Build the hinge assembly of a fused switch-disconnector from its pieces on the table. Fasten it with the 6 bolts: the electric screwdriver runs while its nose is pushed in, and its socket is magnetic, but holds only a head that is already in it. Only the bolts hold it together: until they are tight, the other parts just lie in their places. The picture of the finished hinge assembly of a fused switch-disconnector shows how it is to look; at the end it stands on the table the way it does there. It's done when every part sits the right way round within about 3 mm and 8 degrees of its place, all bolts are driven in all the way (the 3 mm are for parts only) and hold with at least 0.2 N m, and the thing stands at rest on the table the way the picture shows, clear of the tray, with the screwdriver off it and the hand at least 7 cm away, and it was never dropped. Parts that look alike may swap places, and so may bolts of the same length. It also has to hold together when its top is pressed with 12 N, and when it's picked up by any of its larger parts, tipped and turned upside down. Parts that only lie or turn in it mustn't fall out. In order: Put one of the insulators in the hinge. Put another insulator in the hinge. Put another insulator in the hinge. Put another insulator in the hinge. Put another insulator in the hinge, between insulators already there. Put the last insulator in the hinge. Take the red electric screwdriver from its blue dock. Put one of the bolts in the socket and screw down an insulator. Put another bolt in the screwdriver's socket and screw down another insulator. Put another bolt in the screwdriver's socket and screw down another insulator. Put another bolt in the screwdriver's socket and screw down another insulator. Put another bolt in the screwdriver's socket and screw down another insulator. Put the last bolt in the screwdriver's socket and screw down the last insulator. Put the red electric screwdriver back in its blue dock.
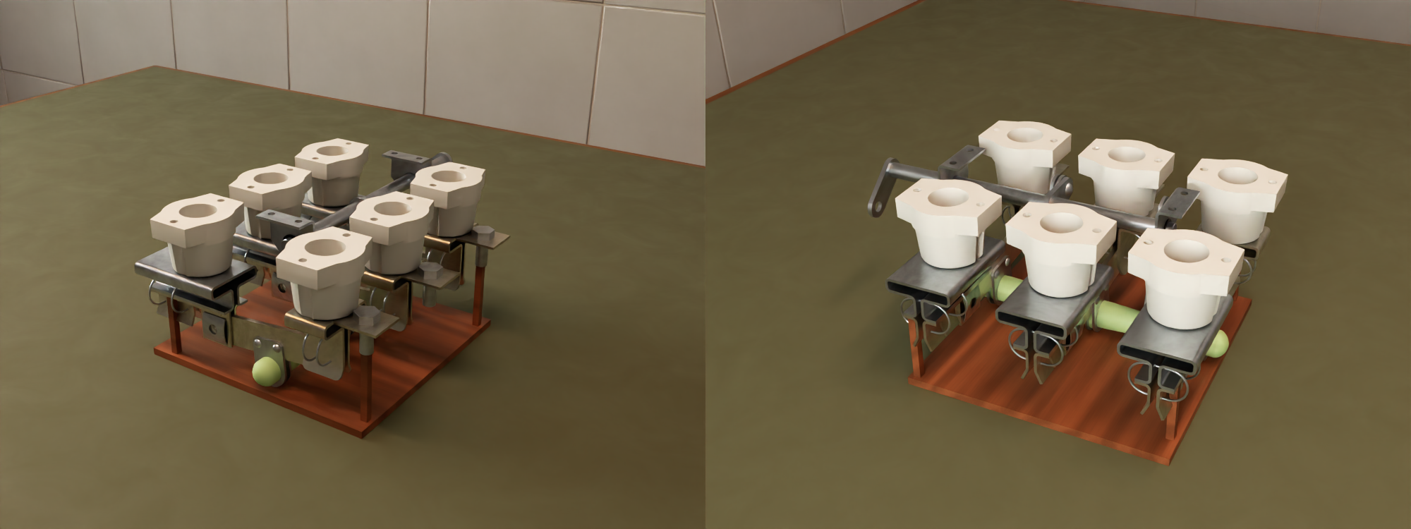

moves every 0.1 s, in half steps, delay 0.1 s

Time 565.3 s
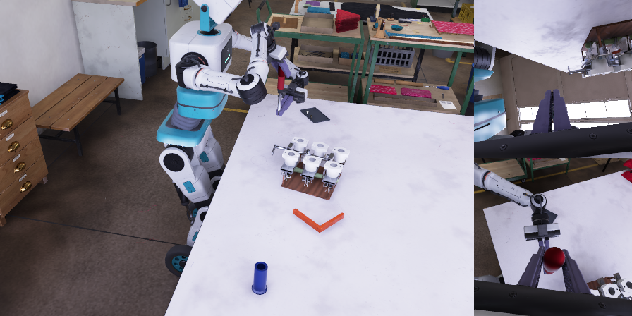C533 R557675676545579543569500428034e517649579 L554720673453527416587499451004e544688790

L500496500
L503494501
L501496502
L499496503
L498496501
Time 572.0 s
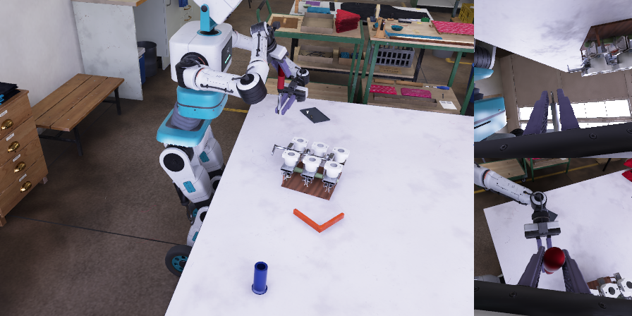C533 R557674676544579543569501428034e518648579 L555719675453527416587499451019e543686792

R517474482500502500500 L525496543506500499500
R531480465 L531504554512498496503
R547492448500502500500 L538518564520496494500
R559504435500504500500 L545532573527496490496
R567510431 L550544578535494488500
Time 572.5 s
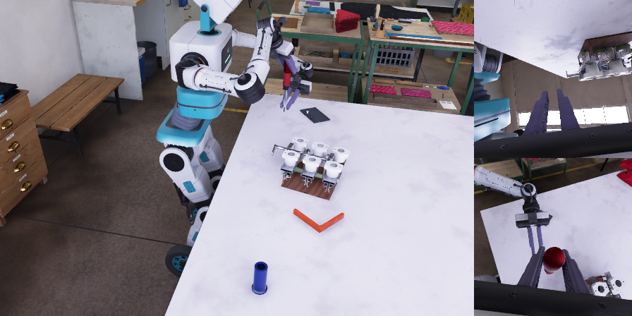C533 R566669668544579542568501427034e514650575 L564720689456538419588502453019e541680798

R571512429500504500500 L552550581540494486494
R569514425 L552552586542494485500
R568514423500504500500 L553552587541492487491
R568514423499504498500 L555552586541492487500
R569514425499504498500 L553552587542494485500
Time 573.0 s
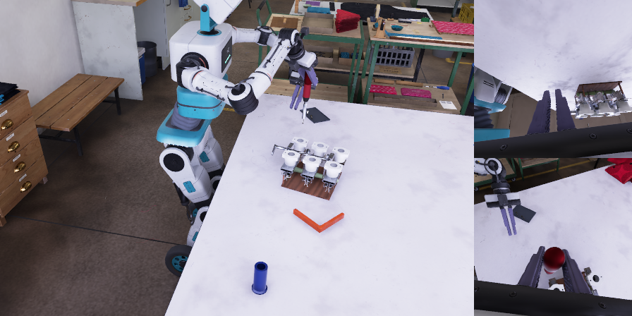C533 R585673647545579541566501425034e510656571 L578734713467570437592507461011e541672801

R570512427500504500500 L554548589542494485500
R568512428500504500500 L554548589542494485500
R568512428499504498500e508500507 L554548589542494485500
R568514428499506498500 L554546589540492486500
R562512433 L549542585538492487500
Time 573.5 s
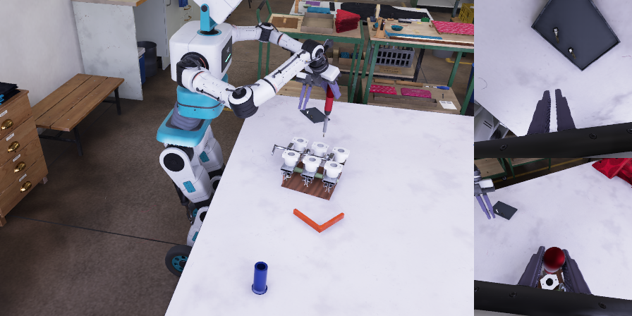C533 R604677627546579540564501423034e512657573 L593747737481592467595508469011e543668799

R554510444500504500500 L544538574535494488500
R540504461 L532526553525496491500
R524502476 L520516533515498494500
R511498490 L508506516507500496500
hold
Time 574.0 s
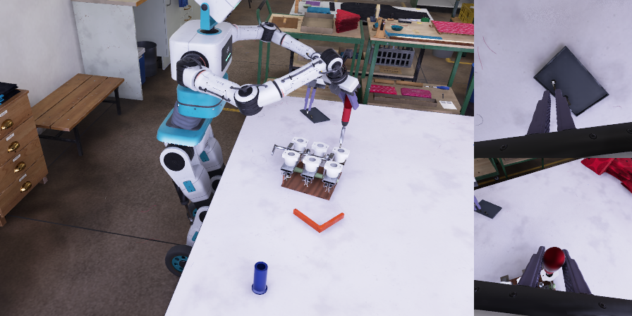C533 R615680615547579539562502422034e516657576 L602755753489599489597508475011e545668796

L500500500
hold
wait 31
R500500500
R500508500
R501520497
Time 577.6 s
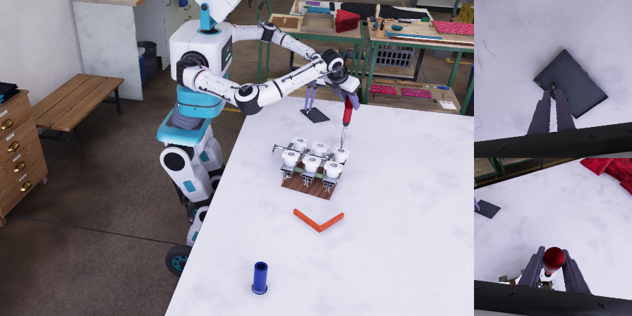C533 R616680615547579539562501422034e516658576 L602755753490599489597507475011e545668797

R501532497
R499538498
R498532501
R498520501
R498510501
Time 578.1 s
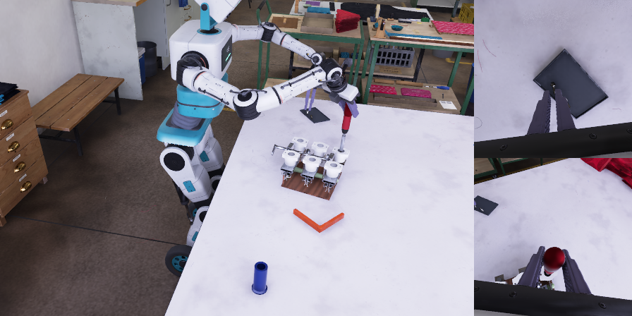C533 R616689615547579539562501422034e514662575 L602755753490599489597507475011e545668797

R498506501
R500504500
R500502500
R498500501
hold
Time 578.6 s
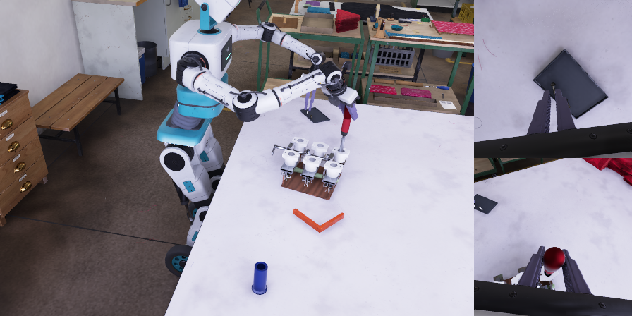C533 R616691615547579539562501422034e514663575 L602755753490599489597507475011e545668797

R497498499
hold
R501500497
hold
R500500500
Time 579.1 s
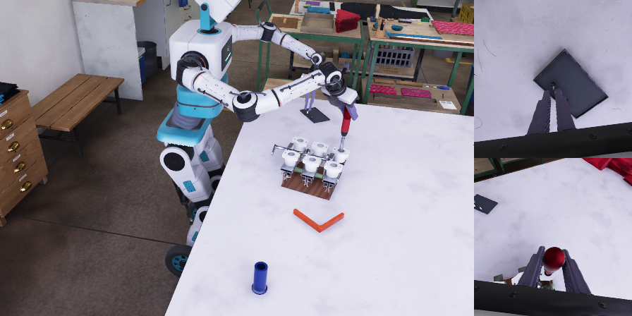C533 R616691615547579539562502422034e514663575 L602755753490599489597507475011e545668797

hold
R500502500
R500504500
hold
hold
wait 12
